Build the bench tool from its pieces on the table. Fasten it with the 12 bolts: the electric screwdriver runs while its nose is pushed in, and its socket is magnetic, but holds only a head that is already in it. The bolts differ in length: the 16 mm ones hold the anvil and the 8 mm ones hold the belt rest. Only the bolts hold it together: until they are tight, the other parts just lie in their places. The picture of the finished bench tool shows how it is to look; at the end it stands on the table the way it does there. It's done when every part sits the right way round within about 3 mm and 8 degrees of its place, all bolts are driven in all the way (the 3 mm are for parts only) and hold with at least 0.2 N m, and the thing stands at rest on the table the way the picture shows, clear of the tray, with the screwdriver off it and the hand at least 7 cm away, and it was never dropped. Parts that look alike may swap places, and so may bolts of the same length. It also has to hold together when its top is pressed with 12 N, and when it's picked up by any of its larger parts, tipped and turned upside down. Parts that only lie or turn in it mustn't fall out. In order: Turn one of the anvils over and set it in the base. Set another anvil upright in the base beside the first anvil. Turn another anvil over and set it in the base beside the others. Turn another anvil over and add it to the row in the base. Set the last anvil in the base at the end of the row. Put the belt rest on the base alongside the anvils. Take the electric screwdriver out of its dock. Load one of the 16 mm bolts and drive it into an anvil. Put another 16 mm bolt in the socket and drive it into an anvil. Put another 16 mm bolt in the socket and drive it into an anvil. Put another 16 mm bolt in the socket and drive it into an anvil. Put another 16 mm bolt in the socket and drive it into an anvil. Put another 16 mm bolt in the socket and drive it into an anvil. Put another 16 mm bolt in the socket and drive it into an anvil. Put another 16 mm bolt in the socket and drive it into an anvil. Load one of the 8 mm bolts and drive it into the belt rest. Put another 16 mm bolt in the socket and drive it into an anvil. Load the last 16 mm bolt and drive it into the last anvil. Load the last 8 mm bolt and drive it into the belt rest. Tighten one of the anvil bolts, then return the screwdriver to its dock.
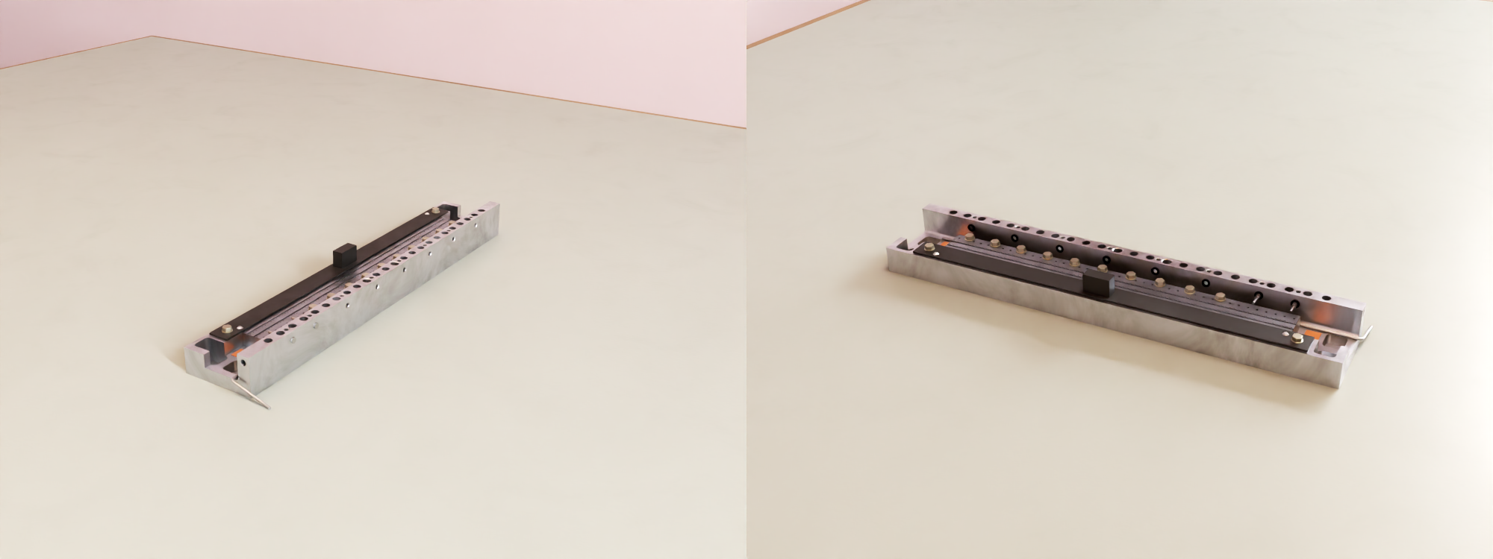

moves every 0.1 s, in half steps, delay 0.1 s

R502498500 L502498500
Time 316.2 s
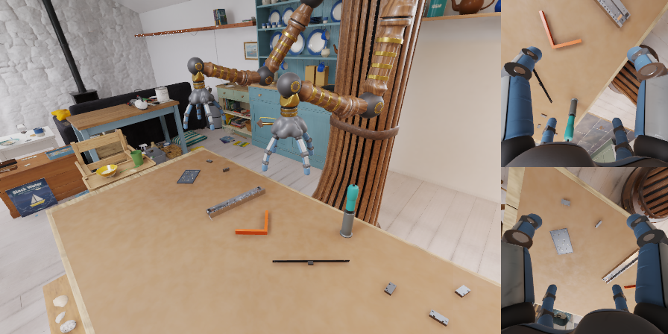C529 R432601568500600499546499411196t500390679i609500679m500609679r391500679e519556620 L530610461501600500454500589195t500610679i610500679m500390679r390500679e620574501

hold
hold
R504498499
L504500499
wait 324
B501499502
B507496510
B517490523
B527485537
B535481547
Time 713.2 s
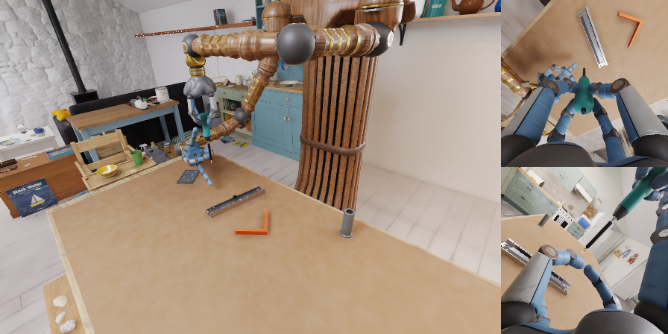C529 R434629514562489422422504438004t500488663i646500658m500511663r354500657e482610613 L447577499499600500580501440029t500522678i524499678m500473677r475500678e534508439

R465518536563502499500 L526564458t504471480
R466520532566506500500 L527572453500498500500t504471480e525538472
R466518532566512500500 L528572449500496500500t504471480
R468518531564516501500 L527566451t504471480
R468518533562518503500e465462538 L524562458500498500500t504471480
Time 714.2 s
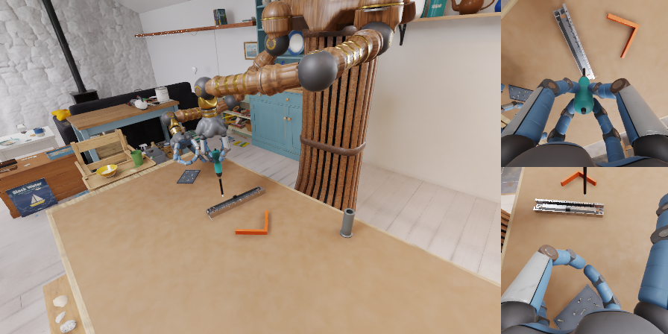C529 R413644533543573447414550500004t500488663i646500658m500512663r354500657e466592635 L457612478501600499582499443029t500522678i524500678m500473677r475500678e546524427

R471520529552536515500e473470506 L505526497t504471480
R470522531551538518500 L504524499t504471480
R470522531547540521500 L504520501t504471480
R471522529544538523500 L502514502t504471480
R476528523539534522500e479488480 Lt504471480
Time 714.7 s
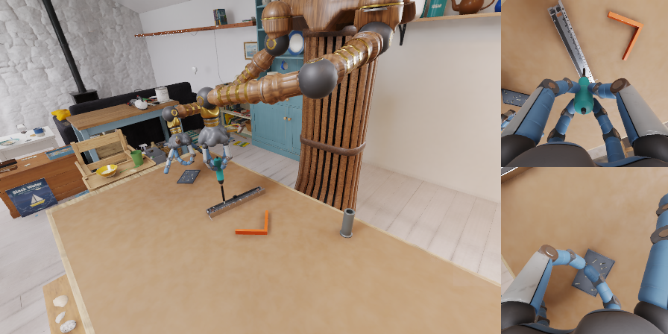C529 R403652543517596479418525551004t500488663i646500658m500512663r354500657e461586637 L458620478501600499582499443029t500522678i524500678m500473677r475500678e547529427

R482538520531530520500 Lt504471480
R492544512519518514500 Lt504471480
R501546504 L504496501t504471480
R502540502 Lt504471480
R502528502e498504490 Lt504471480
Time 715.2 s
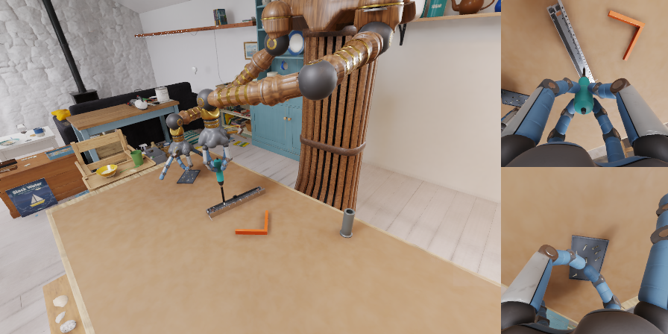C529 R398662548500600500429500570004t500488663i646500658m500512663r354500657e459587633 L457621478501600499582499443029t500522678i524500678m500473677r475500678e546530428

R504514501 Lt504471480
Lt504471480
R504498499 Lt504471480
Lt504471480
Lt504471480
Lt504471480
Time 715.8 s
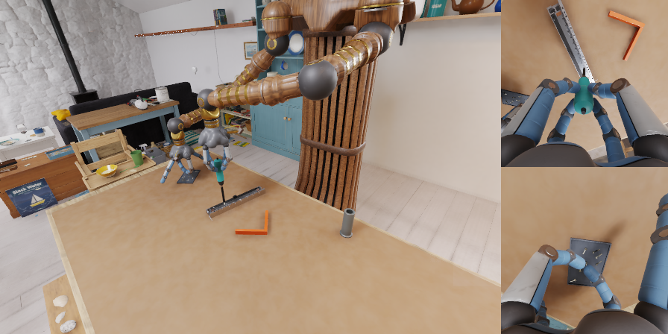C529 R398667548500600500429500570004t500488663i646500658m500512663r354500657e460587632 L458621478501600499582499443029t500522678i524500678m500473677r475500678e547530427

Lt504471480
Lt504471480
Lt504471480
Lt504471480
Lt504471480
Lt504471480
Lt504471480
Lt504471480
Lt504471480
Lt504471480
Lt504471480
Lt504471480
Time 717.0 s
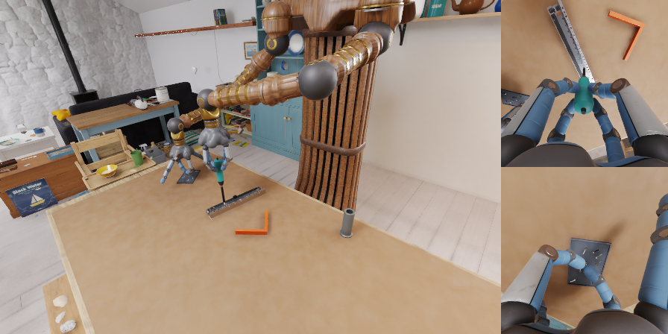C529 R398667548500600500429500570004t500488663i646500658m500512663r354500657e460587632 L458621478501600499582499443029t500522678i524500678m500473677r475500678e547530427

Lt504471480
Lt504471480
Lt504471480
Lt504471480
Lt504471480
Lt504471480
Lt504471480
Lt504471480
Lt504471480
Lt504471480
Lt504471480
Lt504471480
Lt504471480r538491474
Lt504471480
Lt504471480
Lt504471480i465500477
Lt504471480
Lt504471480
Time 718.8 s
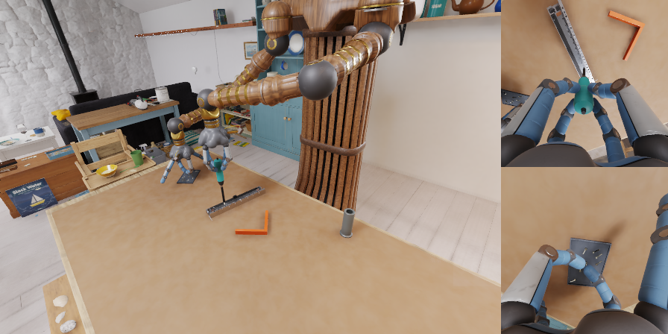C529 R398667548500600500429500570004t500488663i646500658m500512663r354500657e460587632 L458621478501600499582499443029t500522678i524499678m500473677r475500678e547530427

Lt504471480
L502498502t504471480
L502502502t504471480
L505504503t504471480
L505504503t504471480
L504502501t504471480
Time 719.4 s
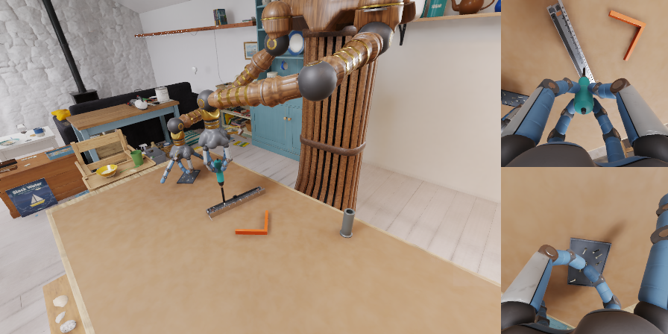C529 R397667548500600500429500570004t500488663i646500658m500512663r354500657e460587632 L458622478501600499582499443029t500522678i524499678m500473677r475500678e546531428

L504502499t504471480
Lt504471480
L504500499t504471480
L502502502t504471480
L502502502t504471480
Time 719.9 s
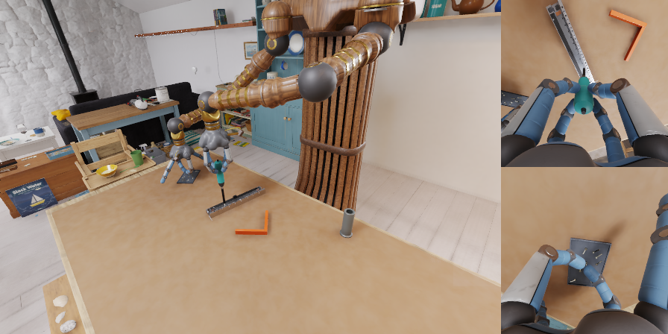C529 R398667548500600500429500570004t500488663i646500658m500512663r354500657e460587632 L458623478501600499582499443029t500522678i524500678m500473677r475500678e546532428

Lt504471480
Lt504471480
Lt504471480
Lt504471480
Lt504471480
Lt504471480
L504500499t504471480
L504502499t504471480
L504504499t504471480
L502502502t504471480i464500477
